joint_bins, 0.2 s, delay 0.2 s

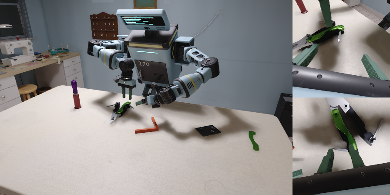R joints 126 9 -104 92 -85 78 -93, 478 10 106, 1 -3 -100, -9 -100 3, 38. L joints 113 47 -107 86 -27 63 -115, 484 144 92, -32 -80 -51, -85 48 -22, 110. Torso joints 379. Base. Camera 1439 614 601, -82 -40 -40, -44 90 0

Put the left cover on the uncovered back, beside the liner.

128 129 128 129 128 128 128 89 128 128 128 129 128 127 129 255 128 132 147 122
